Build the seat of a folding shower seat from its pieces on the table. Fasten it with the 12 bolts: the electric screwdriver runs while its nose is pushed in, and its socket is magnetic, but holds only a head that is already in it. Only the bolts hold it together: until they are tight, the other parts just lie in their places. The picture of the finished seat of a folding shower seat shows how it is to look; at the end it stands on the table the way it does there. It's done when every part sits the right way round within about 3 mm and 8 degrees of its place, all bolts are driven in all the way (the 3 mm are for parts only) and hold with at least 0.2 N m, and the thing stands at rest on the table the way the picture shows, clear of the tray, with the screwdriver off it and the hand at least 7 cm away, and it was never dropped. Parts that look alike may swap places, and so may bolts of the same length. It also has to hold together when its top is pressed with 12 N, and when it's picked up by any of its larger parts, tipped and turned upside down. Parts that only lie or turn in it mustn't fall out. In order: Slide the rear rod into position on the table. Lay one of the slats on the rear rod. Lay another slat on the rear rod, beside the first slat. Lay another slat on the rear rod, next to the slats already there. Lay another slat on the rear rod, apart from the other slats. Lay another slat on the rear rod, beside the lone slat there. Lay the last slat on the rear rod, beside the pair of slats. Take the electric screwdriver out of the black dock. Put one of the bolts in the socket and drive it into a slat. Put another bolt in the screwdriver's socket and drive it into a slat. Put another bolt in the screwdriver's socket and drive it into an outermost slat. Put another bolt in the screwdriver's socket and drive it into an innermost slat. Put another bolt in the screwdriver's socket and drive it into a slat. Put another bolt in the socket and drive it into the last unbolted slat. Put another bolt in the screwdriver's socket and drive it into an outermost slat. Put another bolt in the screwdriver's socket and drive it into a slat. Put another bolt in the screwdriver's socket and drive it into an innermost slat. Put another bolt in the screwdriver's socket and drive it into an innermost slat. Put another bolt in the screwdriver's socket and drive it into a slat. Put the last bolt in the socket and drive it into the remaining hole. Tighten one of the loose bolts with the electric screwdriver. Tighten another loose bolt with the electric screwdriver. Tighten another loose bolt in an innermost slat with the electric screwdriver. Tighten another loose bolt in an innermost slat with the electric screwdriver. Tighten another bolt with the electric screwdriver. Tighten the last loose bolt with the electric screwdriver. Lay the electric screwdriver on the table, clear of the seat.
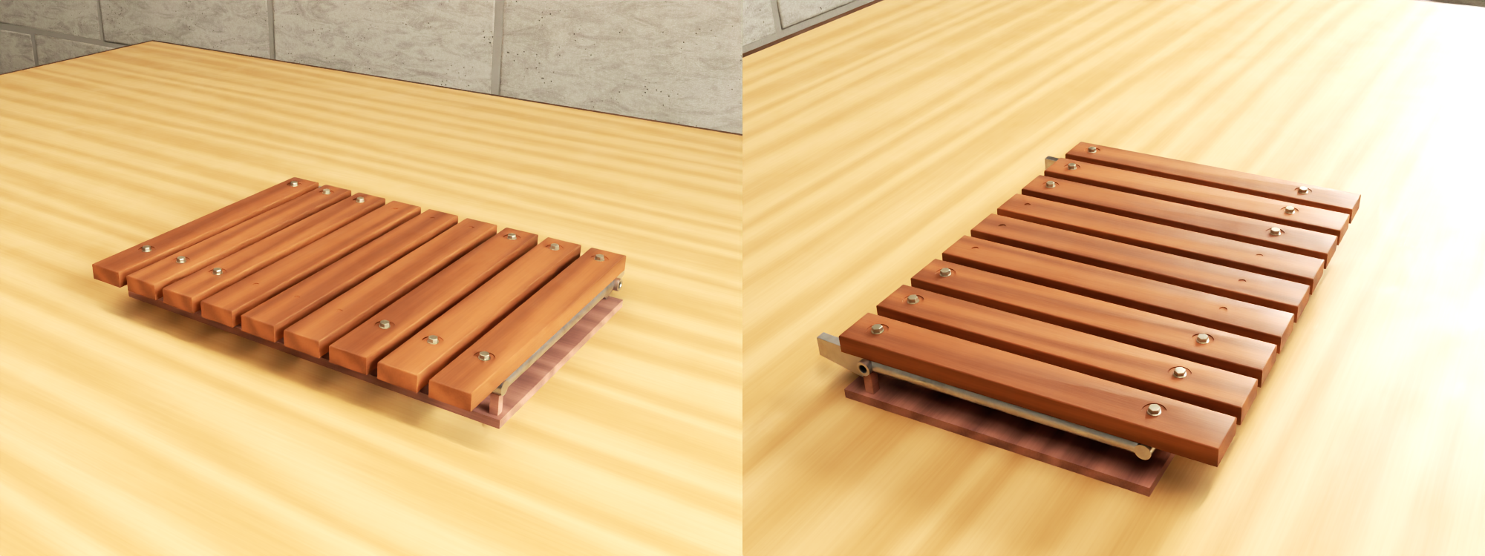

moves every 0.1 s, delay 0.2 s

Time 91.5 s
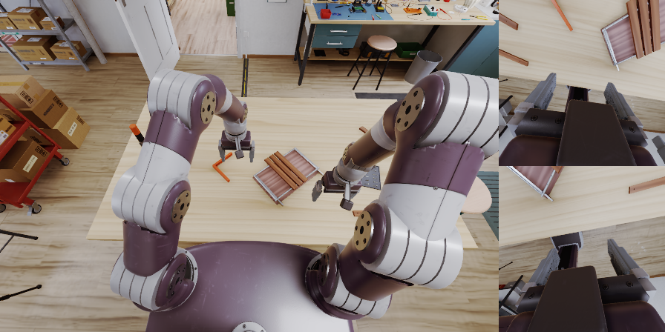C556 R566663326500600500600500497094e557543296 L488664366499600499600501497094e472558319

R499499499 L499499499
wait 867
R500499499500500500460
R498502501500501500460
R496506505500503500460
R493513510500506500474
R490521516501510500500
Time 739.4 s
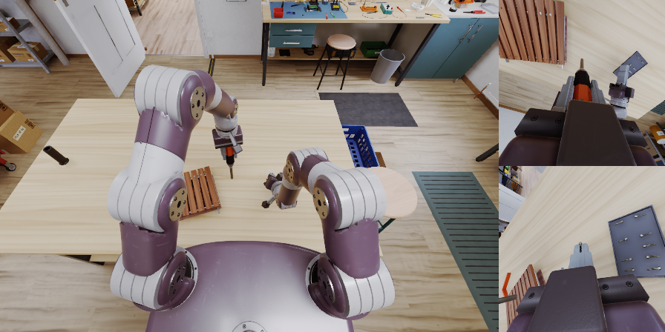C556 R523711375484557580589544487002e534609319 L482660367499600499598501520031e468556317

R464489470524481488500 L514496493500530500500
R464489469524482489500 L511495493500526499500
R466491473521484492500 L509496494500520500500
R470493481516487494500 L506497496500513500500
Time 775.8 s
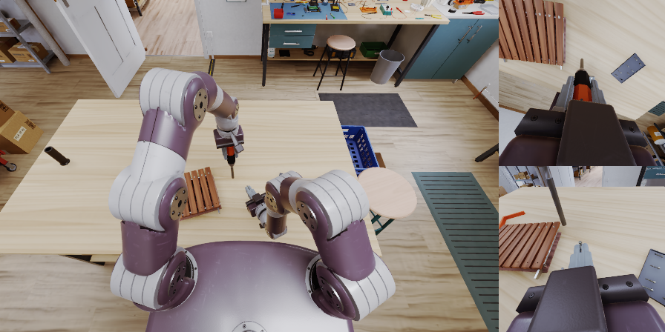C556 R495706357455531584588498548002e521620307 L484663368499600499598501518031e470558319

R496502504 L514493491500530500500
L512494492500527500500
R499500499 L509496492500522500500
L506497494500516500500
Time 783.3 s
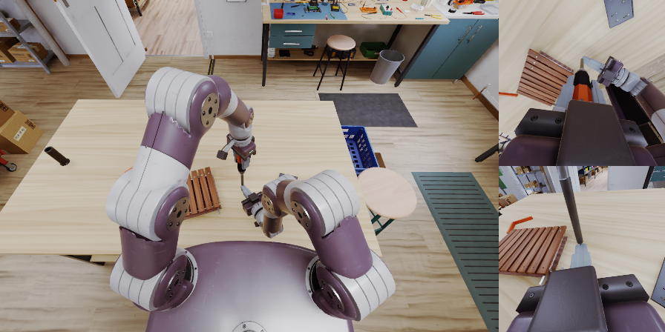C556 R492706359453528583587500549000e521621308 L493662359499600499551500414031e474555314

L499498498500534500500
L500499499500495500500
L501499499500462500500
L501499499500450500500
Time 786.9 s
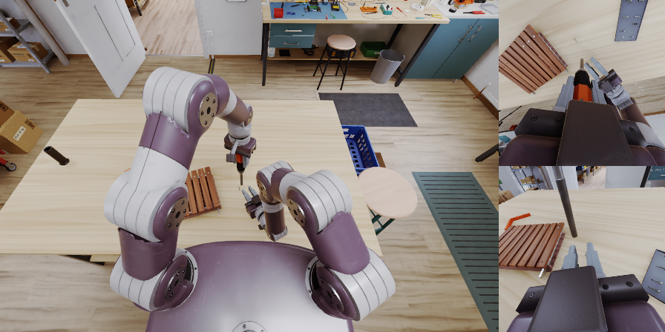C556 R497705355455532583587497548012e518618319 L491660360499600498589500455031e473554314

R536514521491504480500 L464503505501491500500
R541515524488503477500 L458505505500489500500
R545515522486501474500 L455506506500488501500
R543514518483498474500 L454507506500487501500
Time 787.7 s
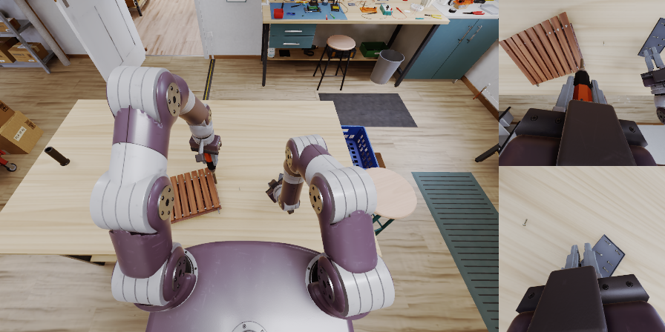C556 R530717370489577563572463559012e538602330 L458666365501600498599499485031e453557319

R526497500476484487500 L455506506500488501500
R518495499481487491500e510489509 L464505504501491501500
R511495499487491495500e505493513 L476503503501494501500
R508496500490493497500e504494516 L482502502500496501500e490508503
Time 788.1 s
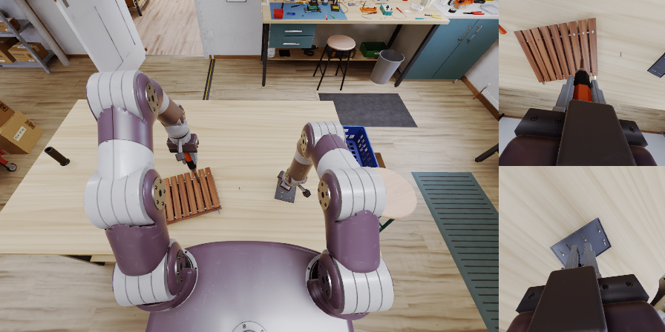C556 R542718371497595531548474584012e545595333 L438671368501600498600499503031e443561323

R509497499491493497500 L484502501500496500500
R506497497492493498500 L484501501500496500500
R506496498491493499500 L477500503500495501500
R507502496489491499500 L466505504500492501500
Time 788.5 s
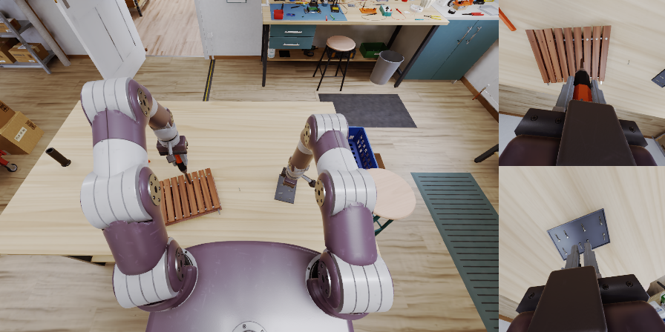C556 R545718370500598517538484591012e546595337 L431674369501600498600499509031e440565323

R507507498490491499500 L457507507501491500500
R504512499493494500500 L455509507501491500500
R502513498 L459509506500492501500
R501510498 L467508504500494501500
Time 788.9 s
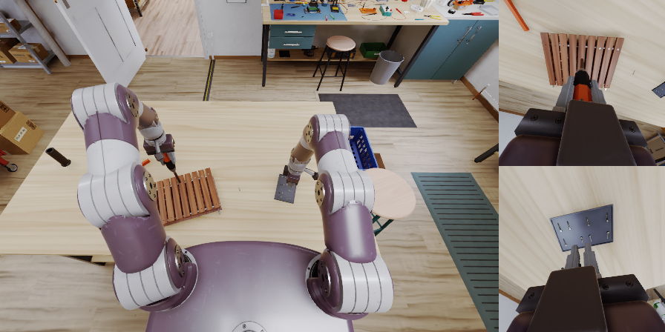C556 R548719370500600502526498597012e548598339 L416676372501600498598500520031e431570325

R501506498500500500500 L477506502501495501500
R501502499 L488505500
L495503499
L499500499500499500500
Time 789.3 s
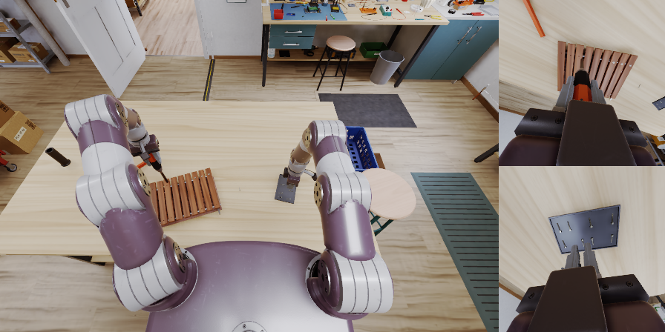C556 R548724369500600499523501597012e549604339 L401681374501600498595500530031e423578326

hold
hold
hold
hold
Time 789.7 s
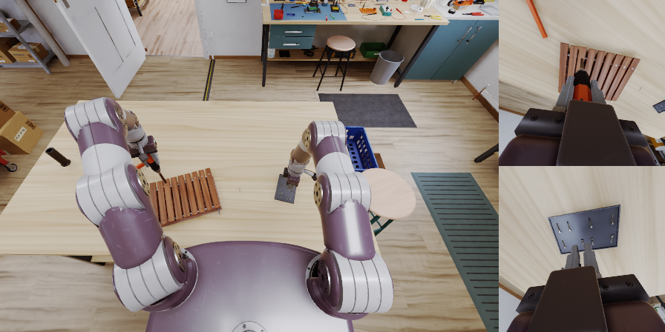C556 R548724370500600499524501597012e548604339 L400682374501600498595500531031e422579327

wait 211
R499497499500498500500
R496494498500496500500
R491493498500491500500
R485494499500484500500
R479496499500478500500
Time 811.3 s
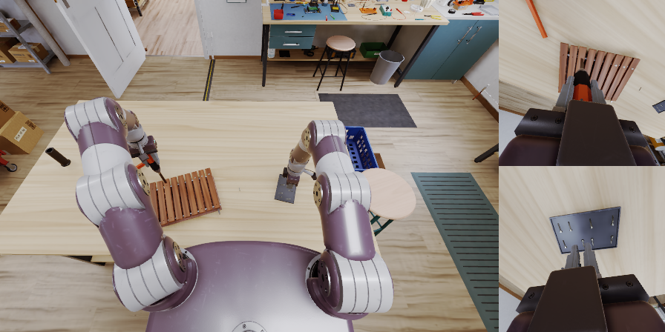C556 R547723369500600499519501598012e546602339 L400682374501600498595500531031e422579327

R473497499500473500500
R470499499500470500500
R469501499500469501500
R468501499500469501500
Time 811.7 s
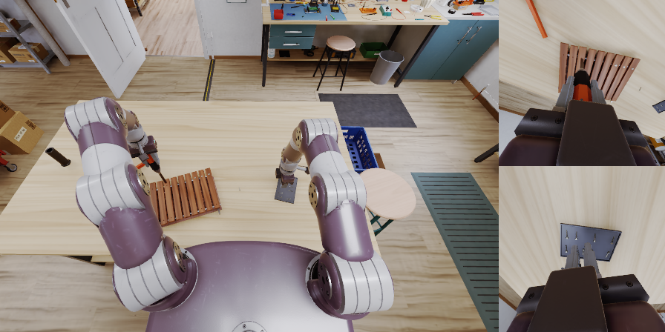C556 R538722369500600499488501599012e540601339 L400682374501600498595500531031e422579327

R467501498501469501500
R467500499501469501500
R468500500500469500500
R468500499500468500500
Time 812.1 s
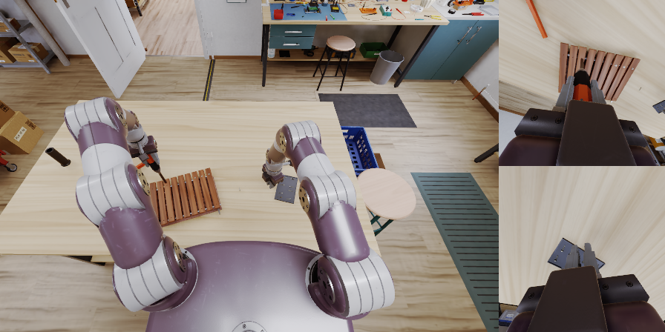C556 R521723369500600500438500578012e528604337 L400682374501600498595500531031e422579327

R468500499500468501500
R467500499500469501500
R467500498500469501500
R468500499500470501500
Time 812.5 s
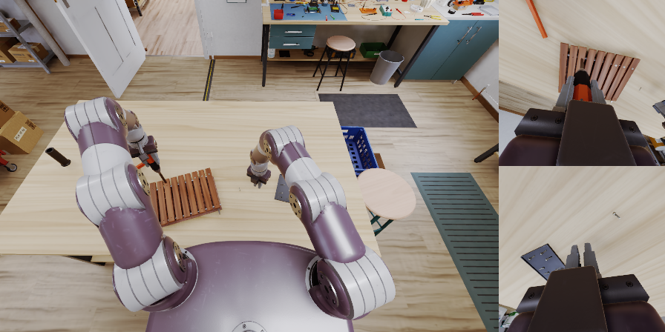C556 R506723370501600499408501539012e518607334 L400682374501600498595500531031e422579327

R471501499500472501500
R476503499501477501500
R482504498501482501500
R489504498500488501500
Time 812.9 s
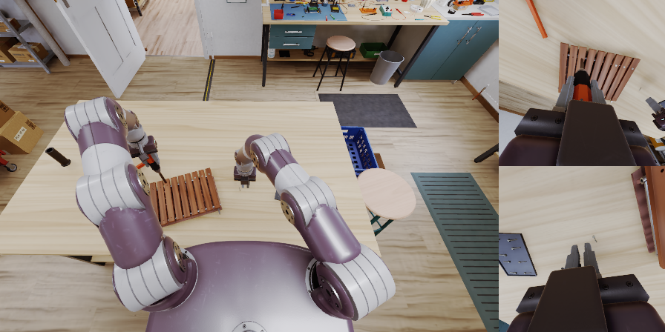C556 R494723369501600499400501500012e512611332 L400682374501600498595500531031e422579327

R495503499500494500500
hold
R500499499
hold
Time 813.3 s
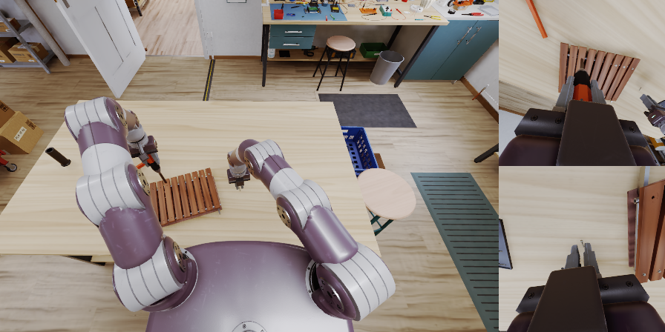C556 R488726369501600499402501479012e509615330 L400682374501600498595500531031e422579327

R501499499
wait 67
R501499499500500501503
R500502501
R500507504500500500497
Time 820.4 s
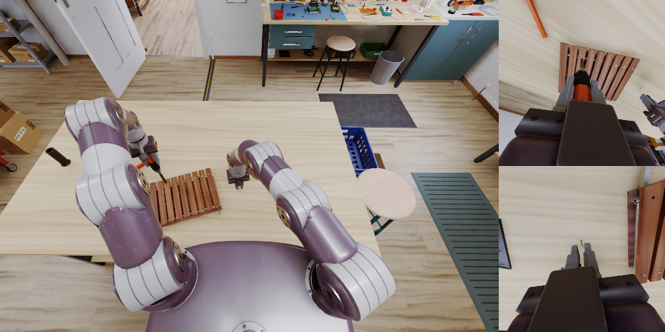C556 R488726369500600499402500480012e509615330 L400682374501600498595500531031e422579327

R500512508
R500516511
R501516508
R502512504
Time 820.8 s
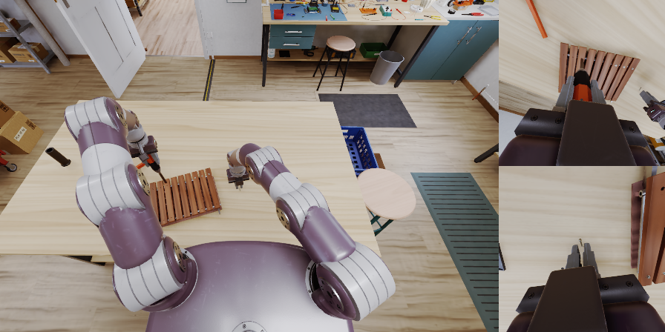C556 R487730372500600499402500480010e510621330 L400682374501600498595500531031e422579327

R501508501
R501507499
R501505499
R502503498
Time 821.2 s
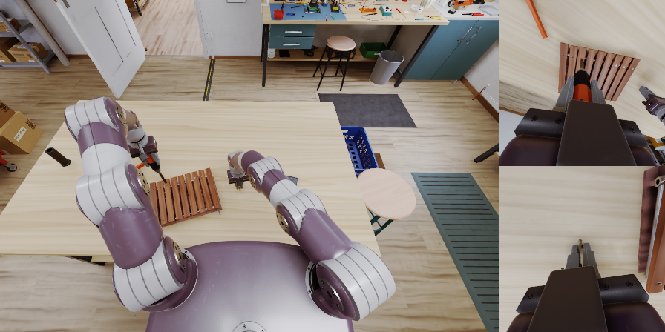C556 R487736374500600499402500480010e512633328 L400682374501600498595500531031e422579327

R501501499
hold
hold
hold
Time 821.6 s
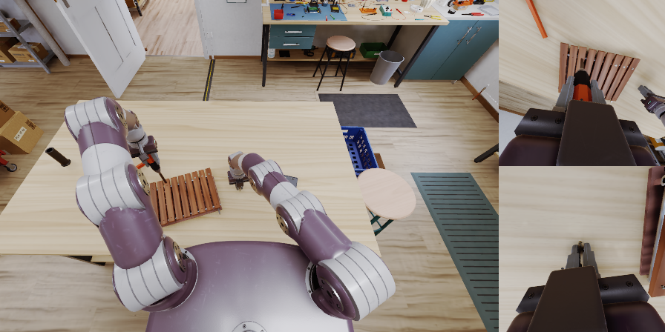C556 R487737374500600499402500480010e512634328 L400682374501600498595500531031e422579327

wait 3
R502499498
R502500498
R501501499
R501501499
R501499499
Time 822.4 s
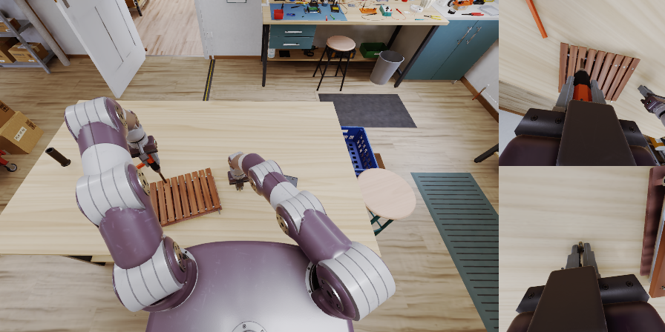C556 R487738374500600499402500480010e512634328 L400682374501600498595500531031e422579327

hold
hold
hold
hold
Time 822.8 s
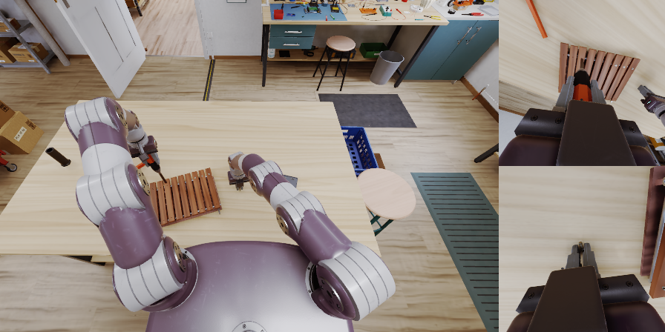C556 R487738374500600499402500480010e512635328 L400682374501600498595500531031e422579327

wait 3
R501499499501500500490
hold
R501499498
hold
hold
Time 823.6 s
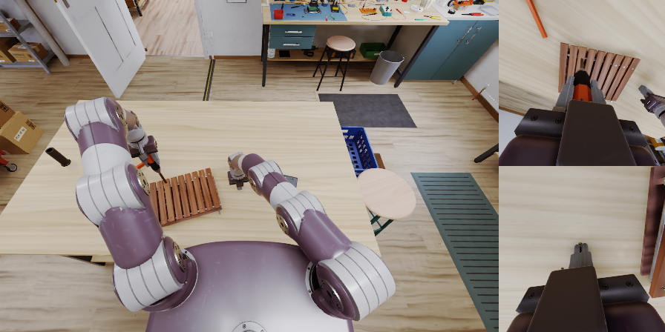C556 R487738374500600500402500480002e512634328 L400682374501600498595500531031e422579327

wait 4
R501497499
R501496499
R501490498
R501484498
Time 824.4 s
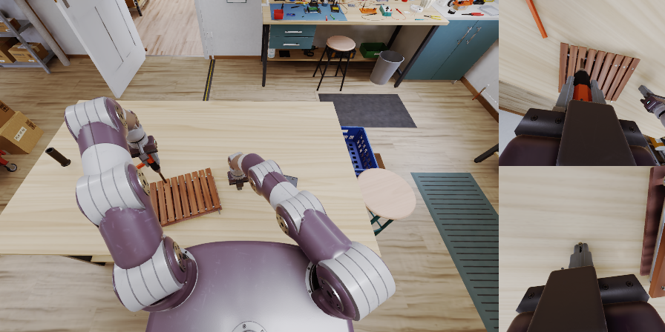C556 R487737374500600500402500480002e512634328 L400682374501600498595500531031e422579327

R501478499
R501475499
R501479499
R501486499
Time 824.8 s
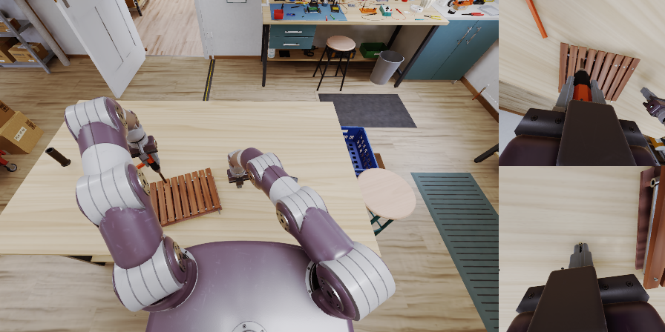C556 R487732374500600500402500480002e511626330 L400682374501600498595500531031e422579327

R501492498
hold
hold
hold
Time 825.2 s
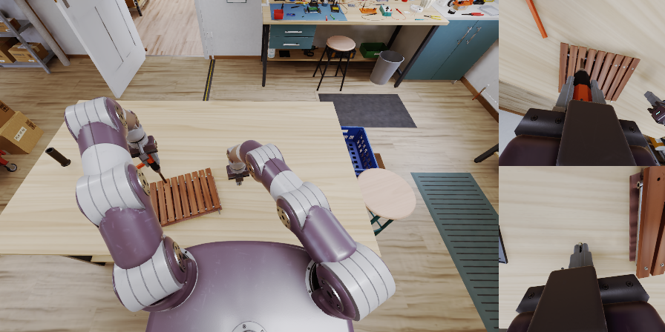C556 R487725374500600500402500480002e510618330 L400682374501600498595500531031e422579327

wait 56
R501495499 L501494499
R502489499 L501489499
R502480498 L501480498
R502471498 L502472498
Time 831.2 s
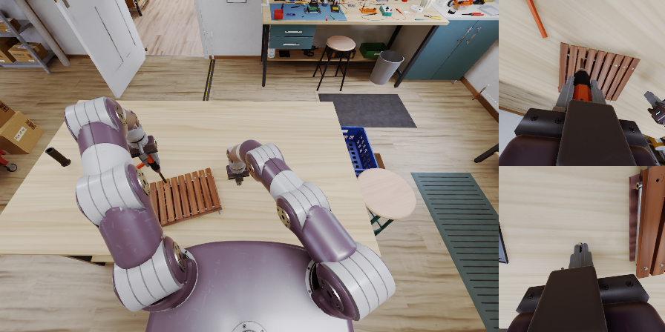C556 R487724374500600500402500480002e510616331 L400681374501600498595500531031e422578326

R501470499503500502500 L507468498500501500500
R500476499507500504500 L514469496500502500500
R500488499513500507500 L522474496500504500500
R500502499519500511500 L531481495500506500500
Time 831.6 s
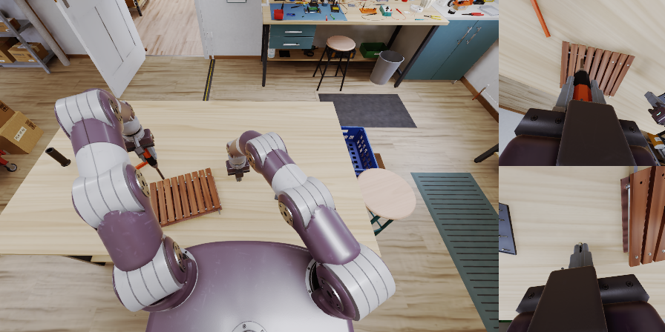C556 R487713374498600504402499480002e511602330 L402670374501600499595500530031e426569323

R500510499524500513500 L540489494500508500500
R501512498527502515500 L545494493499509500500
R502510495526505517500 L547496493499510500500
R503505493521510519500 L547496494500511499500
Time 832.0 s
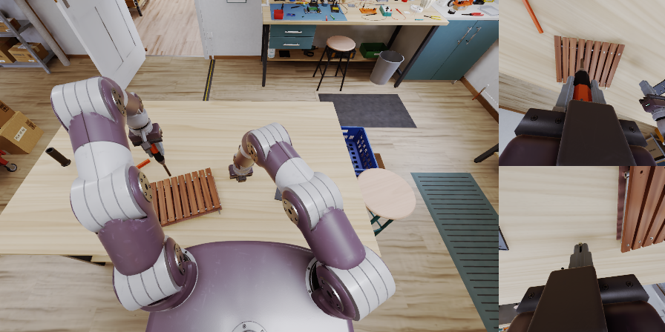C556 R487715375482592534403489479002e511599329 L416664372500600499598500521031e435562320

R503502492514515522500 L547497493500511499500
R502499492508518524500 L546497493500511499500
R502497493502520525500 L547497493500511500500
R503498493498521526500 L548497494500512500500
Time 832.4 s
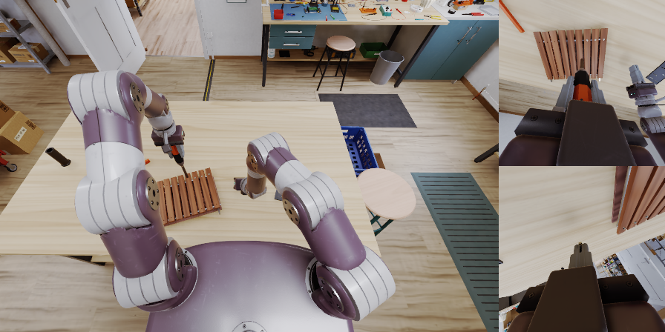C556 R488717373468574560406469488002e511606328 L434663370500600499600500507031e443558319

R502498493496520527500 L548497493500512499500
R501497493495519528500 L548496492500512499500
R501496493494518528500 L548496492500513500500
R502496492494518528500 L548497492500513500500
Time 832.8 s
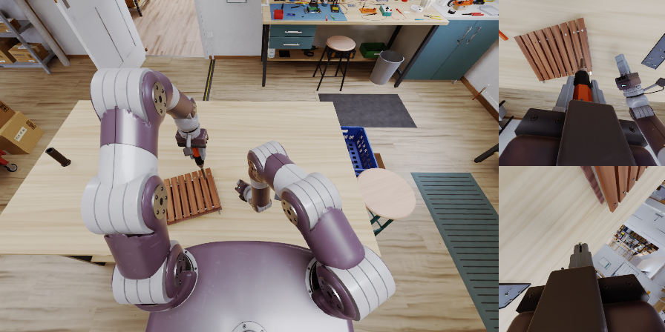C556 R488716370462559571430432519002e511613326 L457662367499600499599500487031e456556316

R503496492494517528500 L548498492500512499500
R504495493494516529500 L547498493500512499500
R504496492493515529500 L542499493500511499500
R503495491493514529500 L536499494500509500500
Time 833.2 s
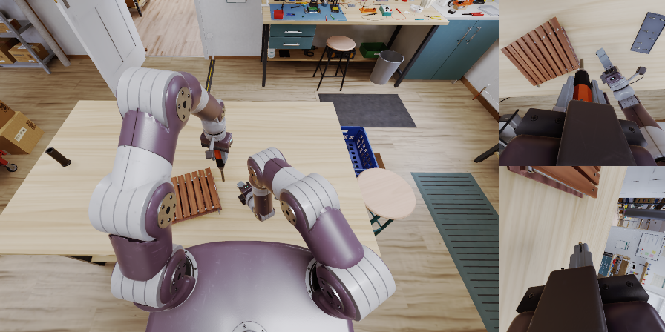C556 R489714367458549577473413540002e511618325 L477661364499600499595501468031e467556315

R503494491493513530500 L527499495500507500500
R504494491493512531500 L519498497500505499500
R504495490492511531500 L511498499500503499500
R504494489492510531500
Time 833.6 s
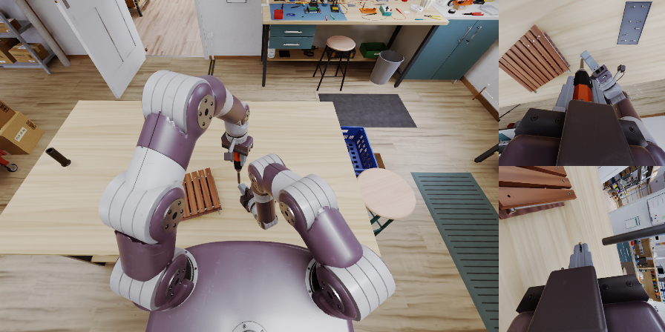C556 R490712363456537581523417551002e512623324 L491662362499600499590501456031e473557314

R504494489492509531500
R504494489492508531500
R504494489492507531500
R504494489492506531500e505512492
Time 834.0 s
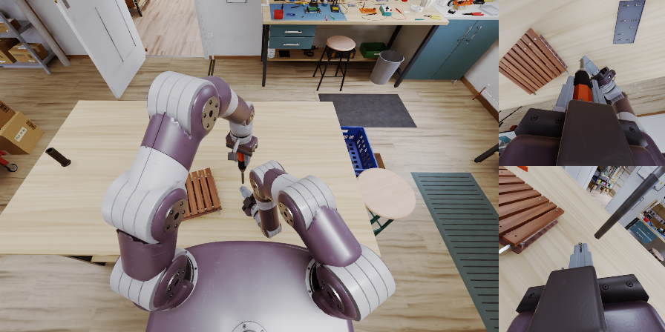C556 R492710359453526584565446553002e513629321 L493662362499600499589500455031e474557314

R503495492492505528500
R500496497494503523500
R498498502496502516500
R496499507497501509500
